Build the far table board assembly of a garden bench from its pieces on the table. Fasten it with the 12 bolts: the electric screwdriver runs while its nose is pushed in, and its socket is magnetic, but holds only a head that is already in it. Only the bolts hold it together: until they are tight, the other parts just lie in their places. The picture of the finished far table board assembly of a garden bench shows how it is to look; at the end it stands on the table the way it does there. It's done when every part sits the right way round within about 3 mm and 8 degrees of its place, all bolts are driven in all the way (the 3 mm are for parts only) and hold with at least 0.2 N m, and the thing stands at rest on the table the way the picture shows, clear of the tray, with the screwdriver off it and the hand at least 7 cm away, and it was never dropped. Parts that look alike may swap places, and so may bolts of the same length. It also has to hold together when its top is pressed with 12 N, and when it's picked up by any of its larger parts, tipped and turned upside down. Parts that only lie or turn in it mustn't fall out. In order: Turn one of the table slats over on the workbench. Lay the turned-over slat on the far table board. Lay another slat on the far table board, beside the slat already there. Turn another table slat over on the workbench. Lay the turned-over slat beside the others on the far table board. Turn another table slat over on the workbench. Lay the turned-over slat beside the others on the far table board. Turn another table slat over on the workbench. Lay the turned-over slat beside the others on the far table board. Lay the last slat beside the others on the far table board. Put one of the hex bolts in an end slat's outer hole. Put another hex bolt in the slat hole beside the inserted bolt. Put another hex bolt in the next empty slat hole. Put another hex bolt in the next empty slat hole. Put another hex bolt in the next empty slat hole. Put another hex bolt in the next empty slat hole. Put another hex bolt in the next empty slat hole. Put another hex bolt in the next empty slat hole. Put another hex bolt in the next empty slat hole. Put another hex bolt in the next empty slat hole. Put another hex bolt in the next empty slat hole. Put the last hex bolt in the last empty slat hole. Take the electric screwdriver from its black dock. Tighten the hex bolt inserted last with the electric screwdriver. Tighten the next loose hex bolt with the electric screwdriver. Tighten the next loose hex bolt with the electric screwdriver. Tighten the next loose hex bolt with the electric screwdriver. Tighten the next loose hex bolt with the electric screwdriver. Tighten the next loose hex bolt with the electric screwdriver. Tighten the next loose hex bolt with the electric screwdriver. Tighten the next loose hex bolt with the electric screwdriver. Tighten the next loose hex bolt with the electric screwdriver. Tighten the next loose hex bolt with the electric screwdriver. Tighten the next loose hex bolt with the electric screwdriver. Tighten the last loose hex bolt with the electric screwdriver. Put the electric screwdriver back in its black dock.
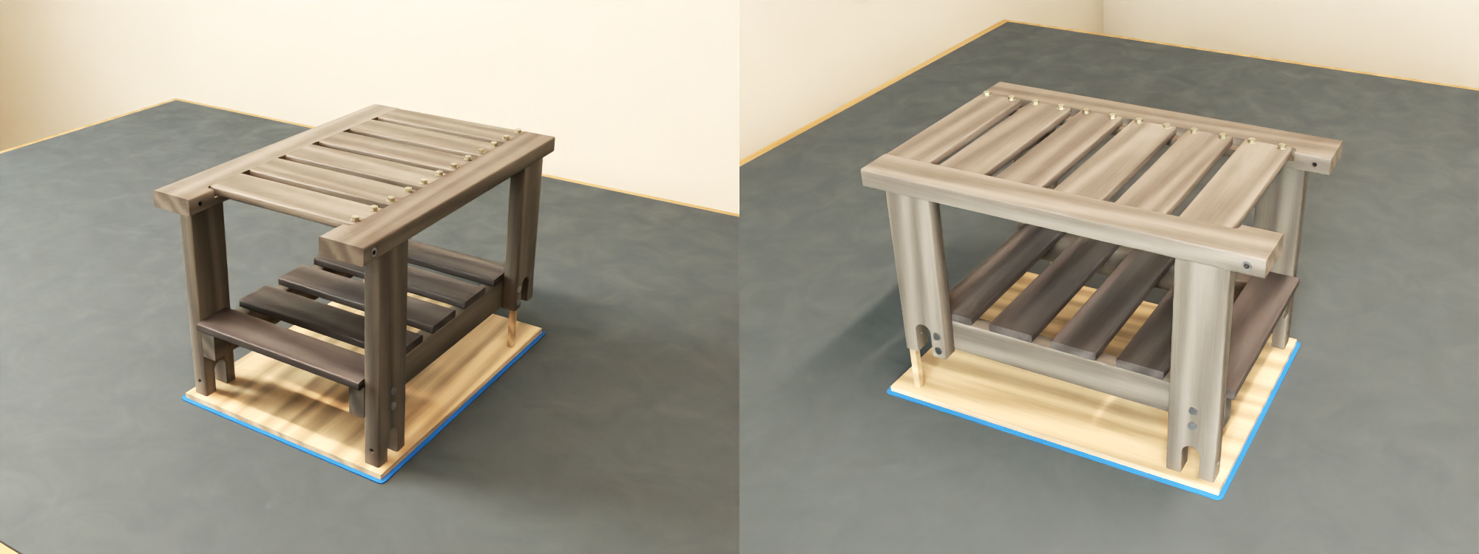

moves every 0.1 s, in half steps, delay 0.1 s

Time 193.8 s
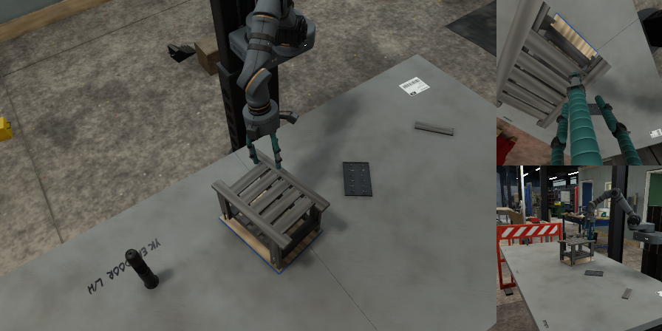C553 R503749444509599490445513582072e512648503

R598498540504520501500
R597500542504518501500
R597502542504518501500
R597506542504520498500
R597510542504520498500
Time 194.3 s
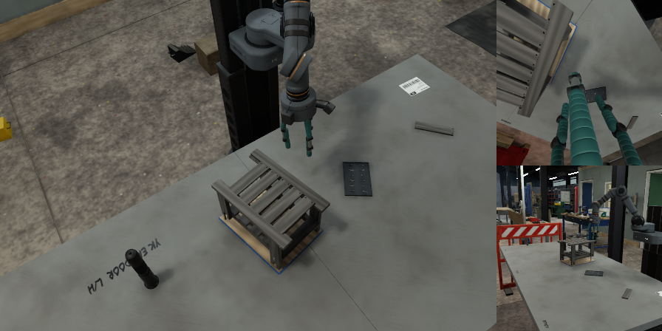C553 R529749456507599492461510592072e528645513

R595514543504520501500
R592516541504518501500
R586516536503516500500
R566512529503512500500
R543508520501508498500
